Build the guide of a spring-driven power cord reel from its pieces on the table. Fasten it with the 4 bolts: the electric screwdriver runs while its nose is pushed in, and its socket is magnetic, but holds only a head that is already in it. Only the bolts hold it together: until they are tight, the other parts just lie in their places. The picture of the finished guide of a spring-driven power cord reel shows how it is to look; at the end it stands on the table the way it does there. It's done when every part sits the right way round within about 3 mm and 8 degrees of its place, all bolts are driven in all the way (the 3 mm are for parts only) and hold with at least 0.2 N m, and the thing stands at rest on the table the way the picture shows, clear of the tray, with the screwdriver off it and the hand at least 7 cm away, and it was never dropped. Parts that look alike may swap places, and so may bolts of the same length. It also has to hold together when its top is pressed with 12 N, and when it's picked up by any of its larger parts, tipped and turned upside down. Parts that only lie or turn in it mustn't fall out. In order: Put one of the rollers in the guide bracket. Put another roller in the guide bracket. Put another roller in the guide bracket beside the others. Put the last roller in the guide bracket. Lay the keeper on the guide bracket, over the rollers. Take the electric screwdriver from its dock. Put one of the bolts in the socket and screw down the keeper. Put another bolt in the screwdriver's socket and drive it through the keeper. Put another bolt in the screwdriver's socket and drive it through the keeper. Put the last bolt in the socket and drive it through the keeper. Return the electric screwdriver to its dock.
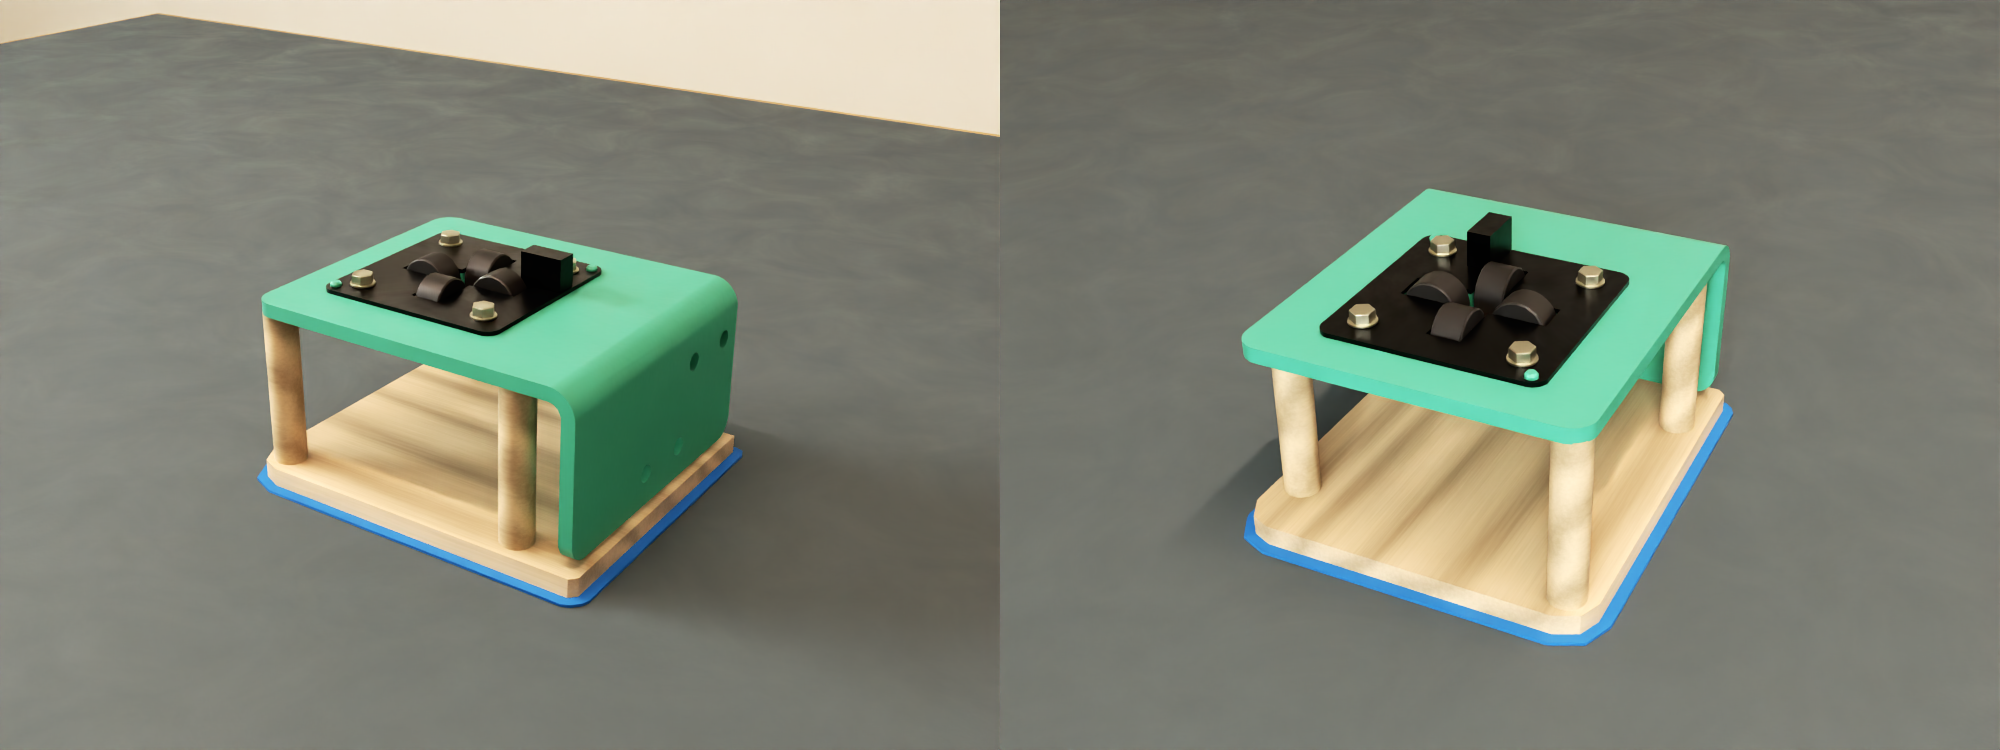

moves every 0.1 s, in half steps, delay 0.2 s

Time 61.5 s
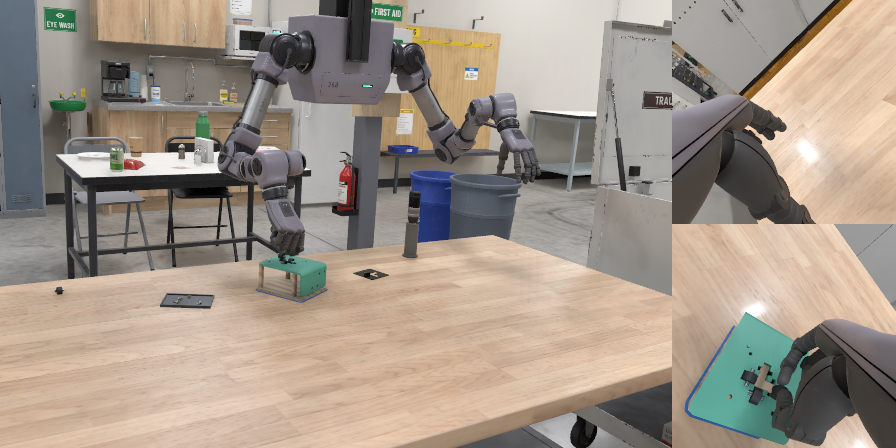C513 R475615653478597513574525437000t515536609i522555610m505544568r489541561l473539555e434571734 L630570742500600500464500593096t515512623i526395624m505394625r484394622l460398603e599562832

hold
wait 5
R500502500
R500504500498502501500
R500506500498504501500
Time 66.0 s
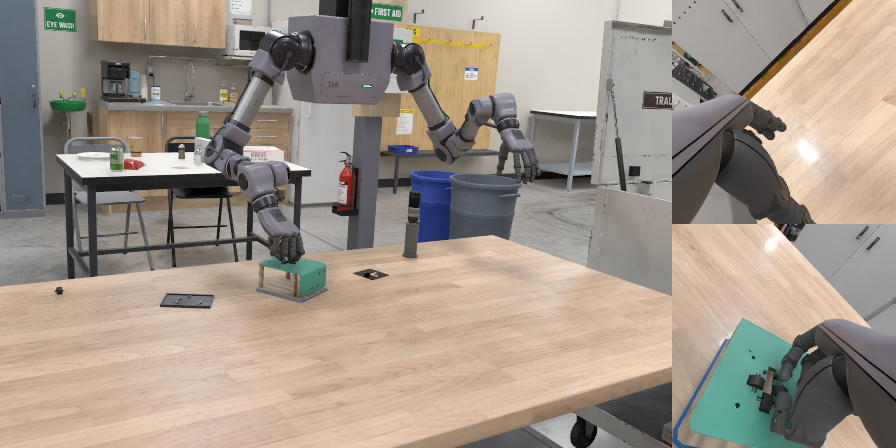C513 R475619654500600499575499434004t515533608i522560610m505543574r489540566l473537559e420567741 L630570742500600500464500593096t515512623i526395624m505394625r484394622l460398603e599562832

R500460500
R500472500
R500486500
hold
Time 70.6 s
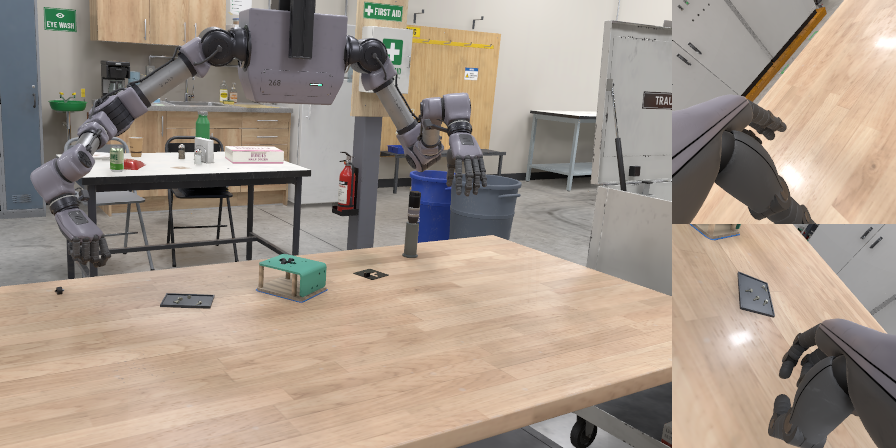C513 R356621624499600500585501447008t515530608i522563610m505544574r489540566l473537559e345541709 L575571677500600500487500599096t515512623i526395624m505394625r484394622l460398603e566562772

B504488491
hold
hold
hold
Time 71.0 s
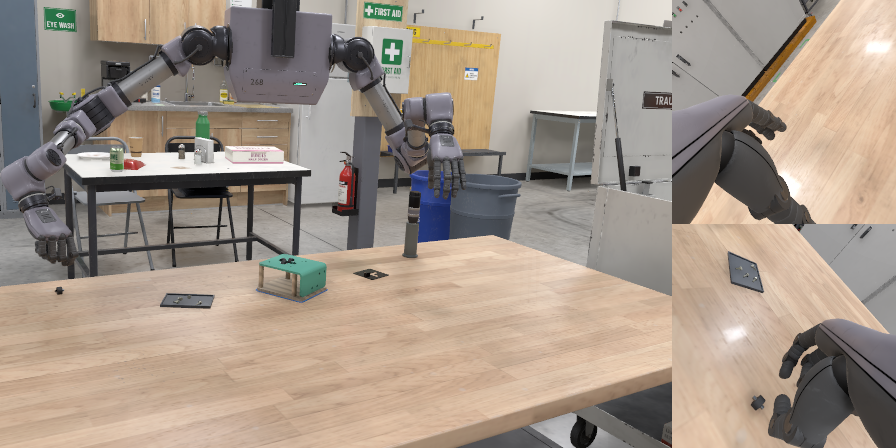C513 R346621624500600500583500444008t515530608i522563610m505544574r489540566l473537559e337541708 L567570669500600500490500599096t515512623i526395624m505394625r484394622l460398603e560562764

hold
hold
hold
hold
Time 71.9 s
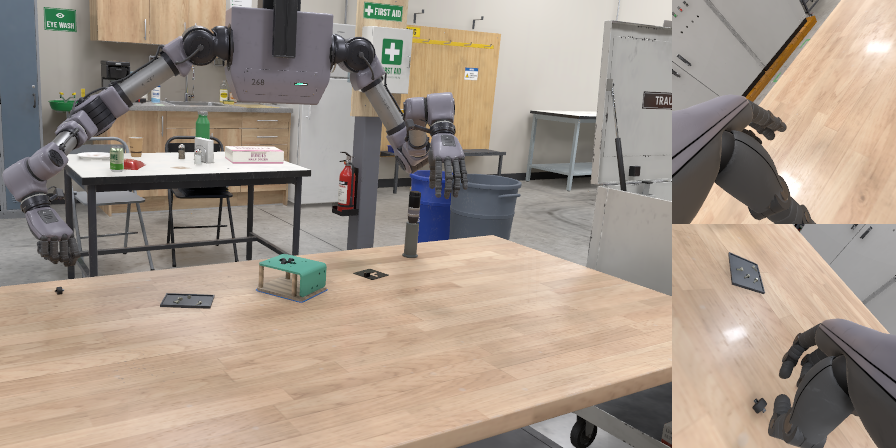C513 R347621624499600500583501444008t515530608i522563610m505544574r489540566l473537559e337541708 L567570670500600500490500599096t515512623i526395624m505394625r484394622l460398603e560562765

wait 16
R500500500500506500500
R500500500500516500500
R498500501500528500500
R498500501500540500500
R500502500500550500500
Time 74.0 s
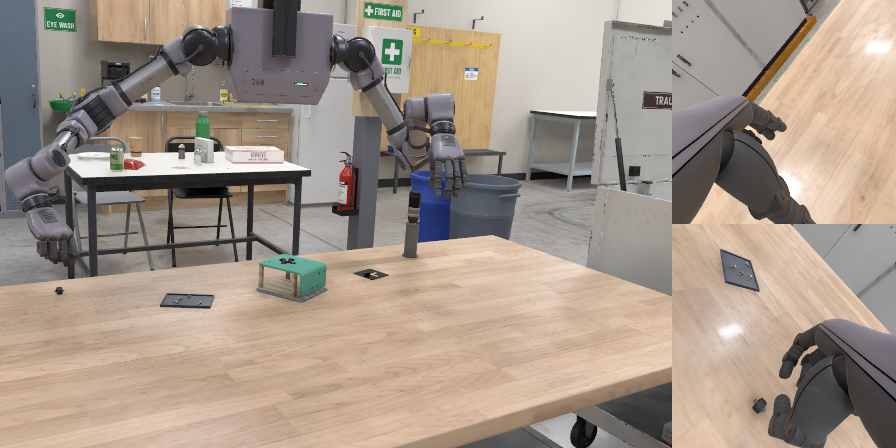C513 R346621624499600500576501436008t515530608i522563610m505544574r489540566l473537559e336540711 L567570670500600500490500599096t515512623i526395624m505394625r484394622l460398603e560562765

R500502500500558500500
R500502500498562501500
R502500499498562501500
R502500499497560499500
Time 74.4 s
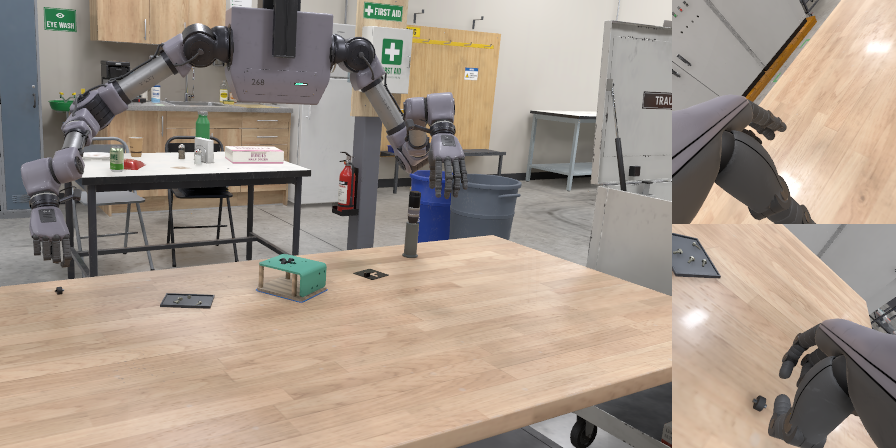C513 R346621624499600501544501410008t515530608i522563610m505544574r489540566l473537559e334540719 L567570670500600500490500599096t515512623i526395624m505394625r484394622l460398603e561562765

R499502498497562499500
R497502499498562501500
R499502498501562502500
R499502498501560502500
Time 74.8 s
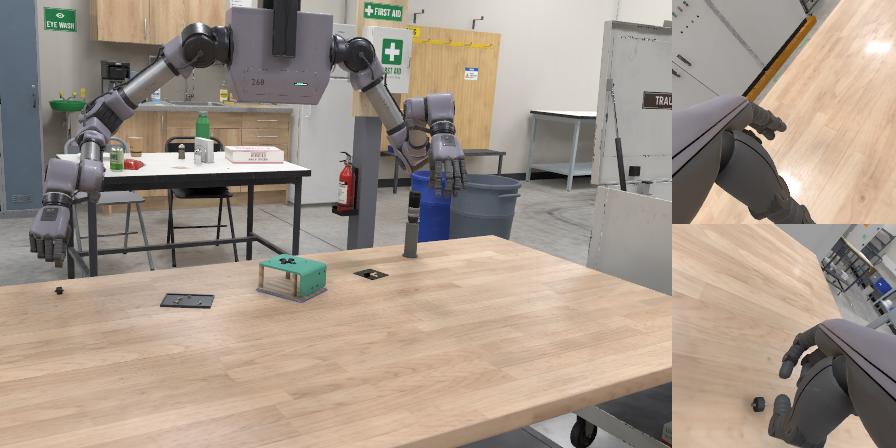C513 R346621624500600500501500400008t515530608i522563610m505544574r489540566l473537559e339547725 L567570670500600500490500599096t515512623i526395624m505394625r484394622l460398603e560562765

R499502498498562501500
R498502501499562503500
R498502501501562502500
R499502498501562502500
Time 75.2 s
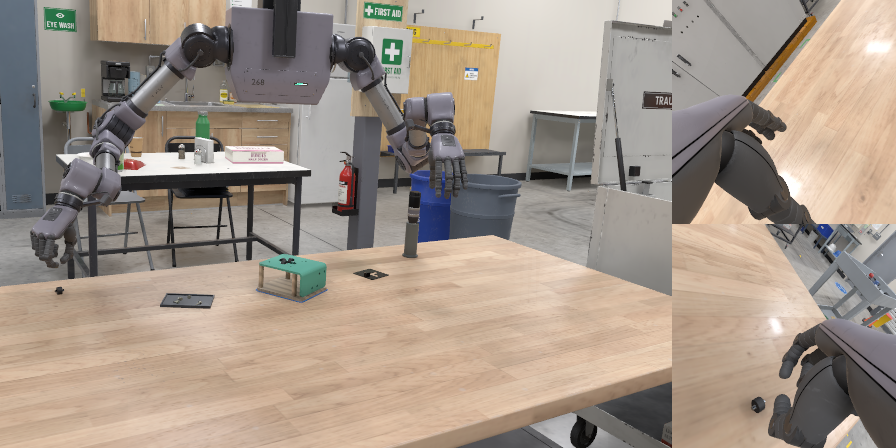C513 R346621623500600499458499409008t515530608i522563610m505544574r489540566l473537559e347556726 L567570670500600500490500599096t515512623i526395624m505394625r484394622l460398603e560562765

R497502499501562502500
R498502501501556502500
R500502500501548502500
R500502500503538501500
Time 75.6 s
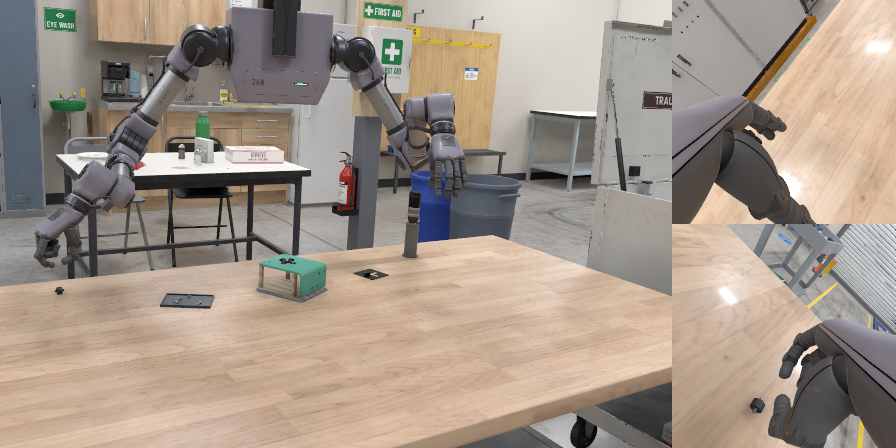C513 R346621623500600499423499436008t515530608i522563610m505544574r489540566l473537559e358563722 L567570670500600500490500599096t515512623i526395624m505394625r484394622l460398603e560562765

R500500500503526501500
R498500501501512502500
hold
hold
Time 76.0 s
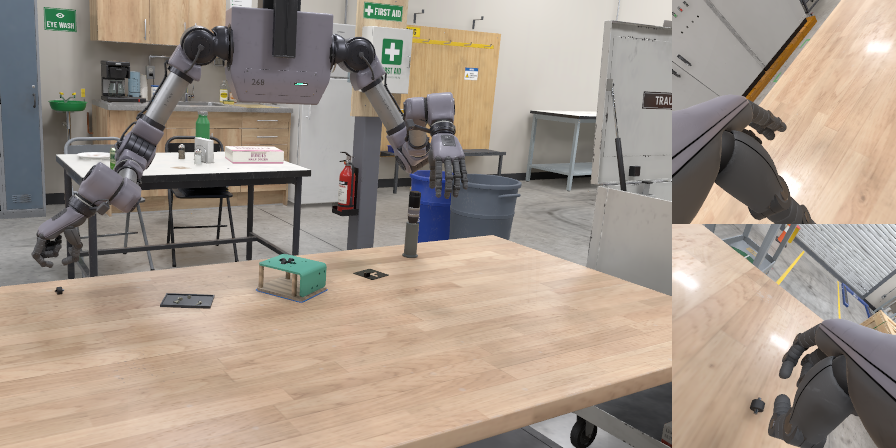C513 R345621623499600499412499453008t515530608i522563610m505544574r489540566l473537559e363566718 L567570670500600500490500599096t515512623i526395624m505394625r484394622l460398603e560562765

hold
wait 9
R500504500
R501518502500502500500
R503536501
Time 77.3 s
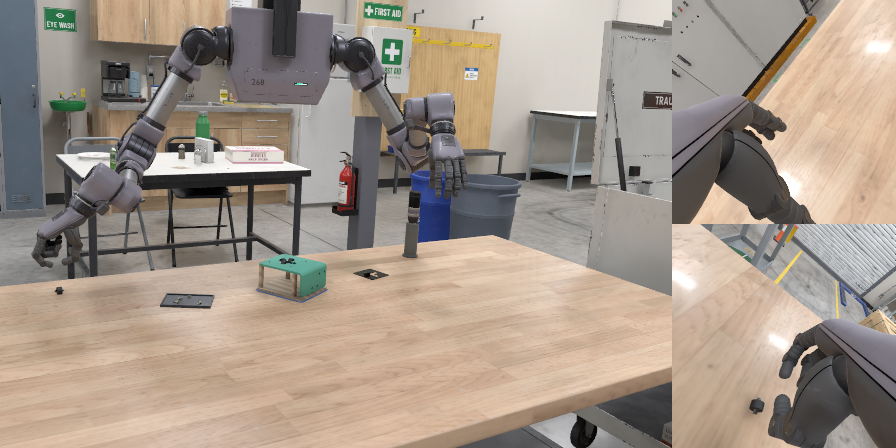C513 R345622623499600500412499452008t515530608i522563610m505544574r489540566l473537559e363566718 L567570670500600500490500599096t515512623i526395624m505394625r484394622l460398603e560562765

R503552501500502500500
R503556501499502498500
R502542499
R500526500
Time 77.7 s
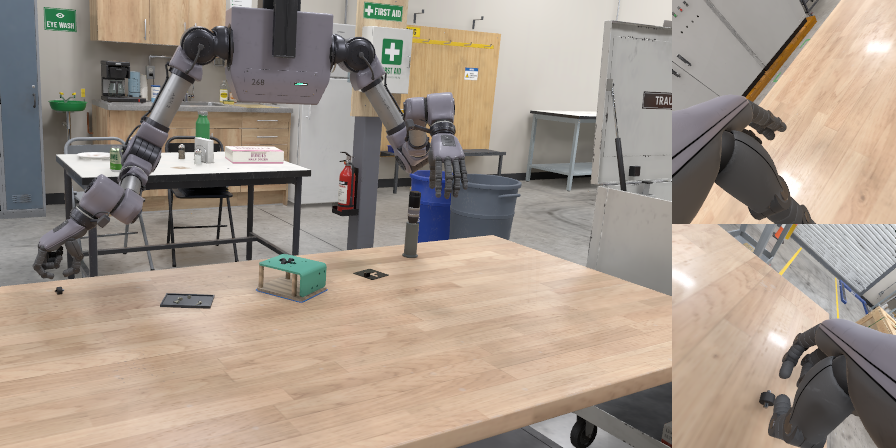C513 R346631623500600500411499454008t515530608i522563610m505544574r489540566l473537559e368569716 L567570670500600500490500599096t515512623i526395624m505394625r484394622l460398603e560562765

R500512500
R500506500
R500504500
hold
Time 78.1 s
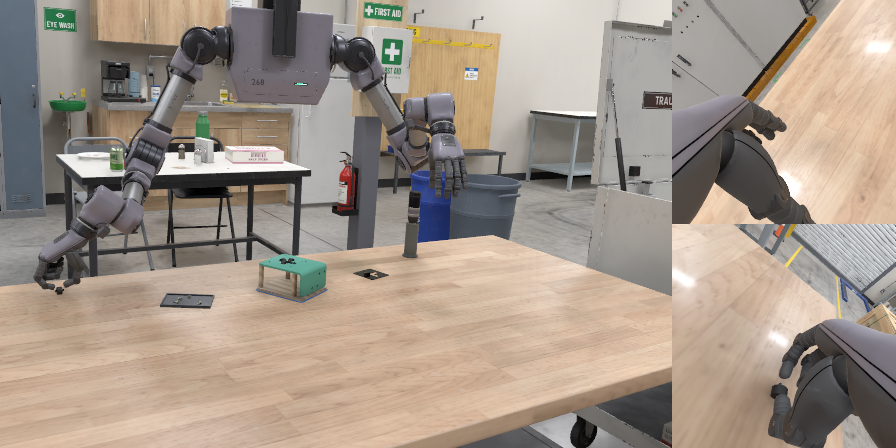C513 R346635623500600500411500454008t515530608i522563610m505544574r489540566l473537559e370569716 L567570670500600500490500599096t515512623i526395624m505394625r484394622l460398603e560562765

hold
Rt500503500i500498500
Rt500506500i499495500
hold
Ri499495500
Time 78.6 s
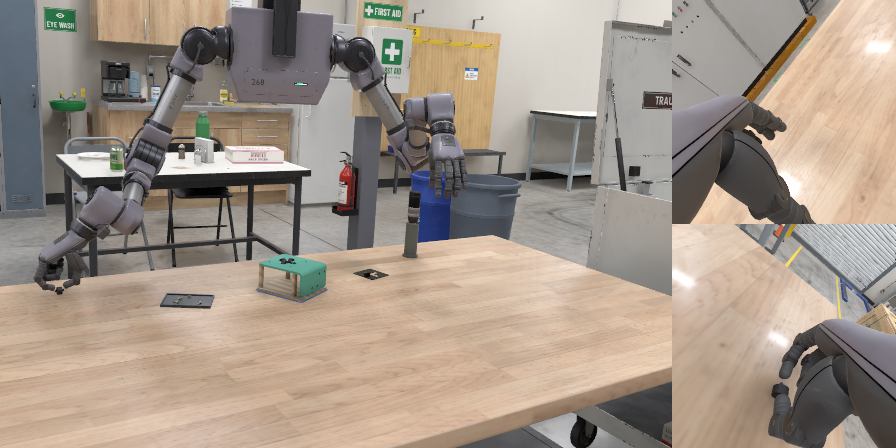C513 R346635623500600499411499454005t515532608i522561610m505544574r489540566l473537559e370569716 L567570670500600500490500599096t515512623i526395624m505394625r484394622l460398603e560562765

Rt500502500i499495499
Ri499495500
Rt500497500i499495500
Rt501500499i500499499
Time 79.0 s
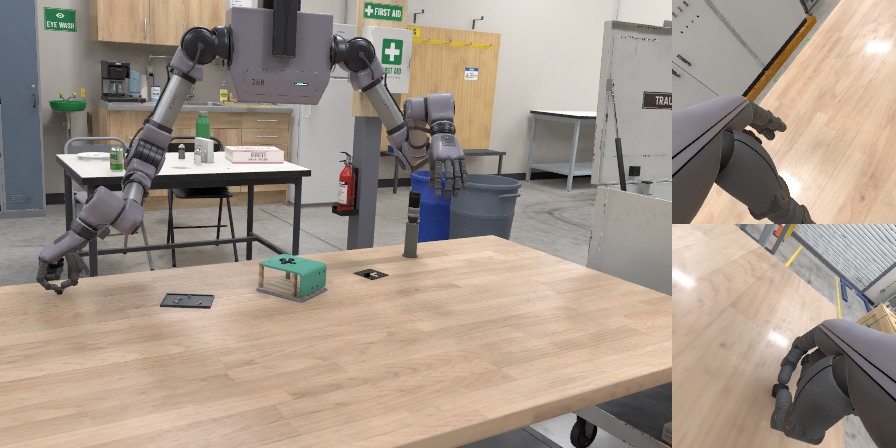C513 R346635623500600499411499454000t515536608i522556610m505544574r489540566l473537559e370569716 L567570670500600500490500599096t515512623i526395624m505394625r484394622l460398603e560562765

Rt501502499i500499498m500500498r500500498l500500498
Rt501505499i500498499m500500497r500500497
Rt500504499m500500497l500500497
Ri500497499m500500497r500500497
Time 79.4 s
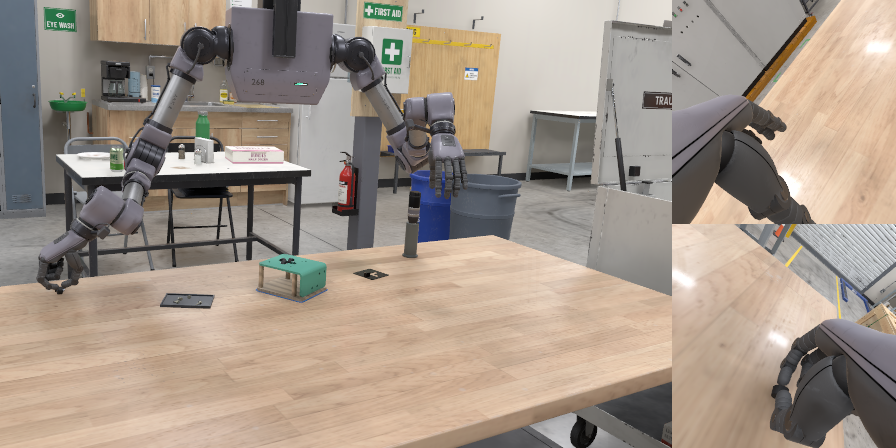C513 R346635623500600499411499454000t516535608i522555610m505544572r489540564l473537558e370569716 L567570670500600500490500599096t515512623i526395624m505394625r484394622l460398603e560562765

Rm500500497r500501498l500501498
Rt500503499r500501498
hold
hold
hold
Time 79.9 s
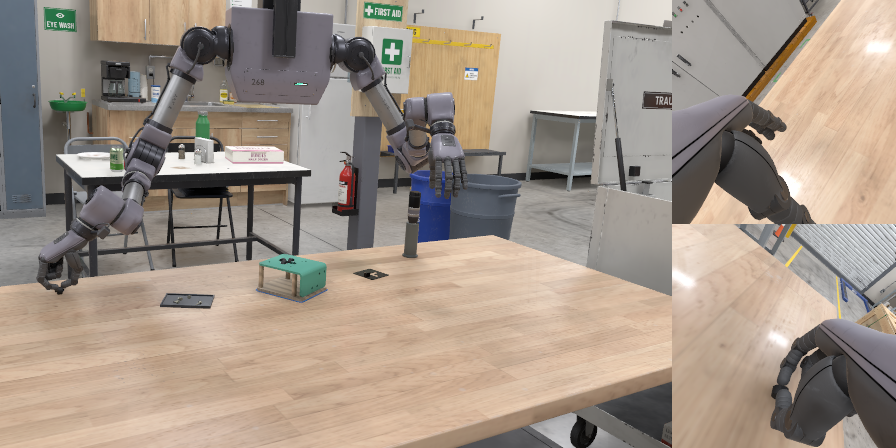C513 R346635623500600499411499454000t515536608i522555610m505544568r488541561l473538555e370569716 L567570670500600500490500599096t515512623i526395624m505394625r484394622l460398603e560562765

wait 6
R500500500i500496498
hold
R500498500
R500494500
R498488501
R496480505502502499500
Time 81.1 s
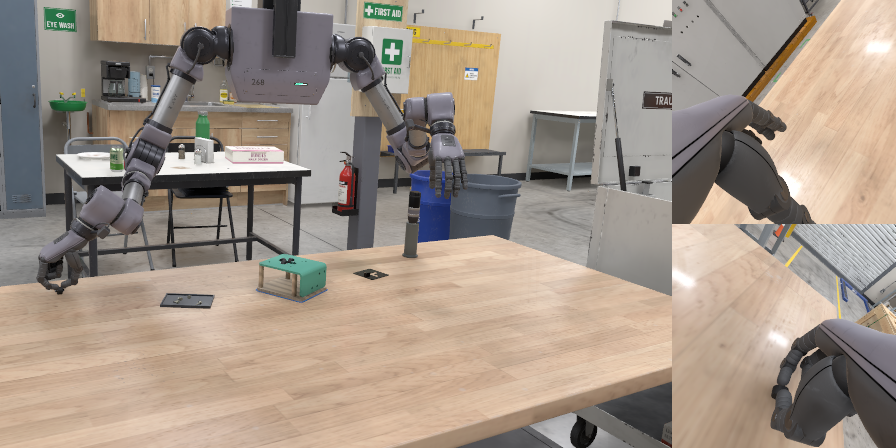C513 R346635623500600499411500454000t515535608i522555610m505544568r488541561l473538555e370569716 L567570670500600500490500599096t515512623i526395624m505394625r484394622l460398603e560562765

R491464516504504495500
R485452528507506492500
R472442546512508485500
R466438559516510478500
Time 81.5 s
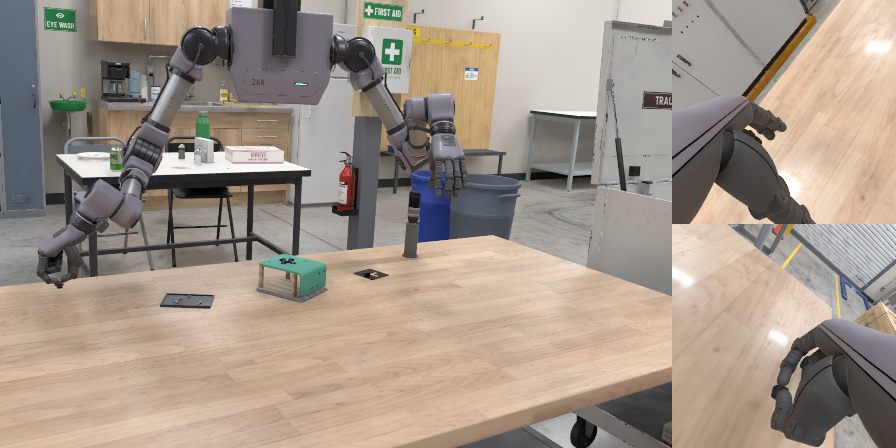C513 R345629626502600501410502456000t515535608i522554610m505544568r488541561l473538555e363566719 L568570670500600500490500599096t515512623i526395624m505394625r484394622l460398603e561562765

R462436565516512475500
R467444562516512475500
R479460545513508482500
R488476529510506488500
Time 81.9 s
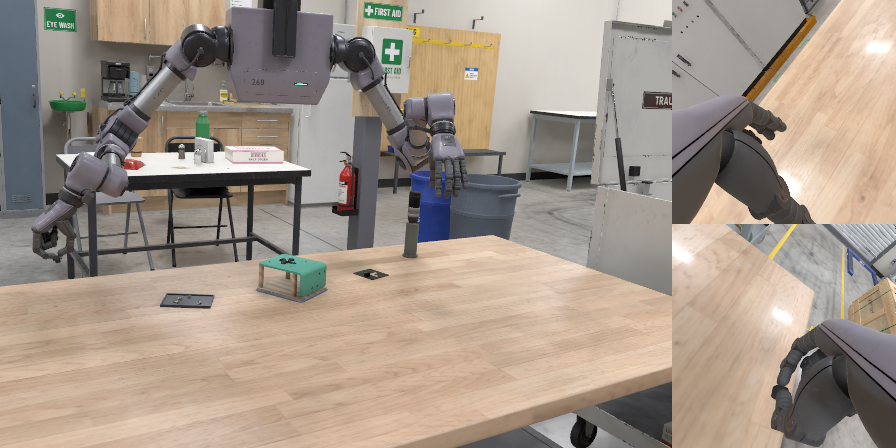C513 R338617638517598510409519464000t515535608i521554610m505544568r488541561l473538555e337546724 L567570670500600500490500599096t515512623i526395624m505394625r484394622l460398603e561562765

R496488514
R498496505503500496500
hold
hold
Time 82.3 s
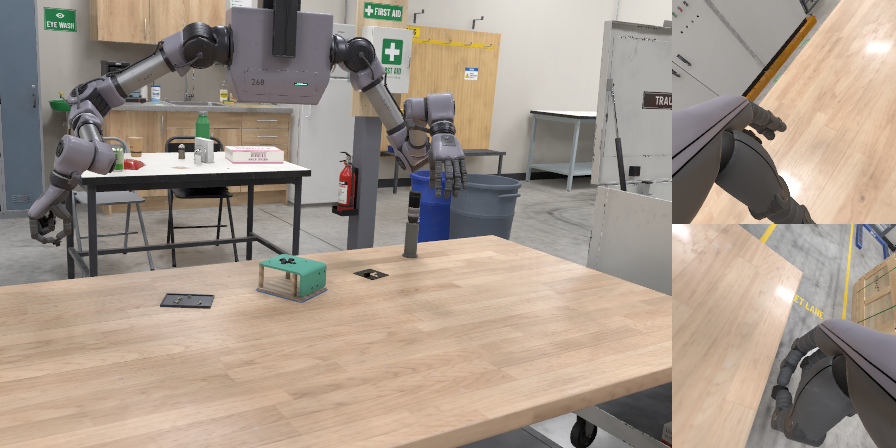C513 R336612644524596514409527468000t515535608i521554610m505544568r488541561l473538555e329533723 L567570670500600500490500599096t515512623i526395624m505394625r484394622l460398603e561562765

hold
B500501501
B499507505
R500500500 B498517513
B496528522
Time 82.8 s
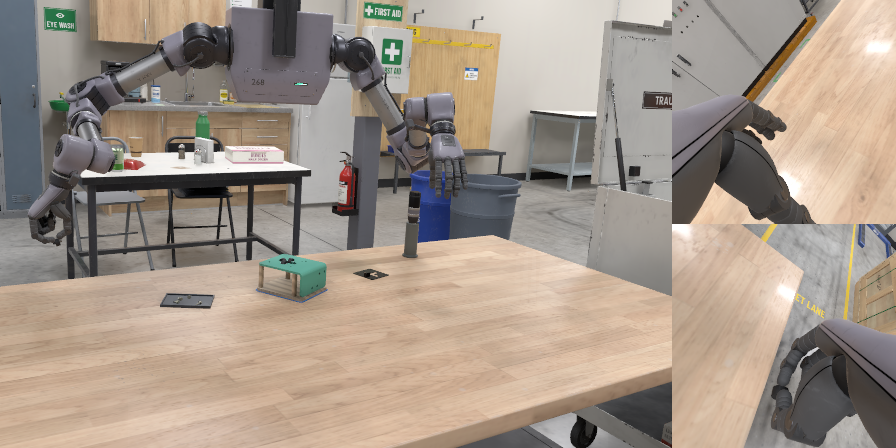C513 R337612644525596514410528468000t515535608i521554610m505544568r488541561l473538555e330532722 L568570670500600500490500599096t515512623i526395624m505394625r484394622l460398603e561562766

B494538530
B493546537
B492553543
B490560548
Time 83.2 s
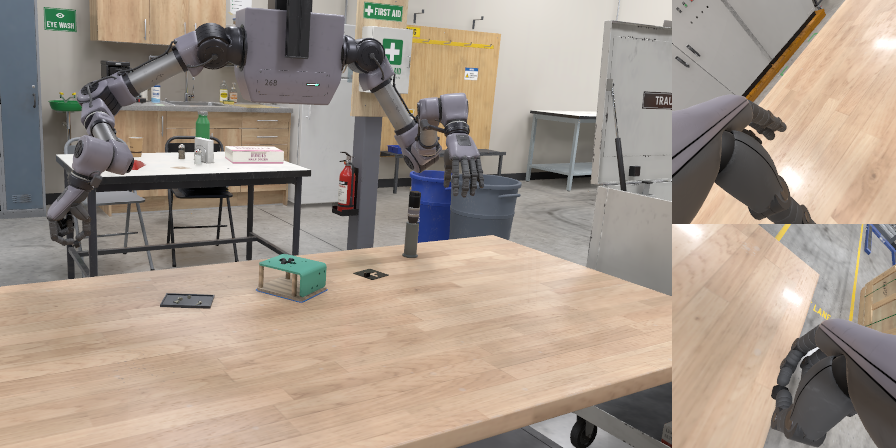C513 R357612641524596516412528461000t515535608i521554610m505544568r488541561l473538555e346532718 L585570684500600500483500598096t515512623i526395624m505394625r484394622l460398603e574562781

B489565552
B489567553
B488568554
B488566553
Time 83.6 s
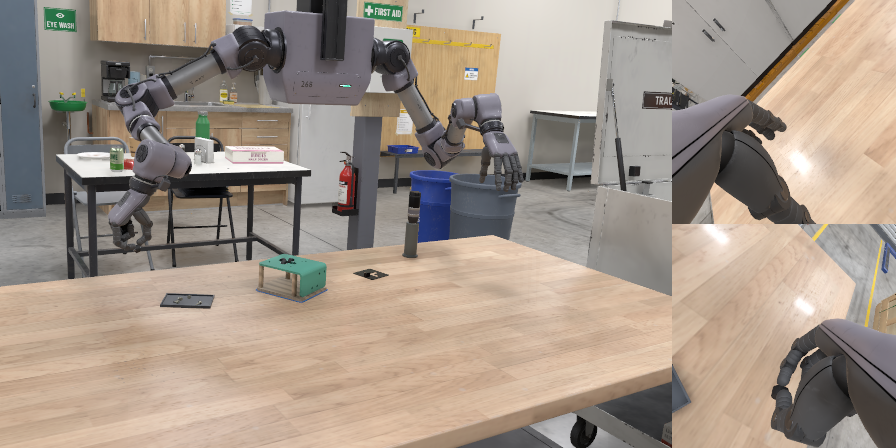C513 R398612640521596520419528449000t515535608i521554610m505544568r488541561l473538555e378532715 L618570715500600500469500595096t515512623i526395624m505394625r484394622l460398603e593562811

B489565553
B490560549
B491554544
B492549539
